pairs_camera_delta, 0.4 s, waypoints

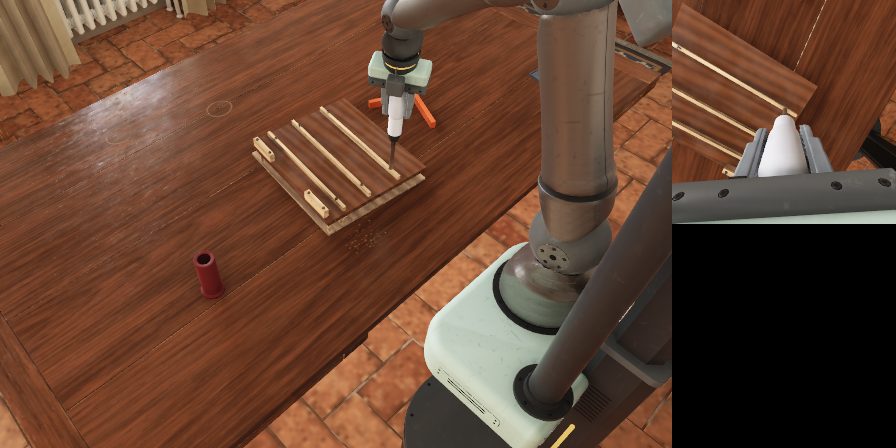R 123 -231 1153, 4 54 84, 95 23 -19, 34. Base. Camera 963, 0 -63 -77

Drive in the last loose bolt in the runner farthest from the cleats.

position x=+1 y=-3 z=-6 rotation rx=-0.2 ry=-0.1 rz=+0.1 grip=-10
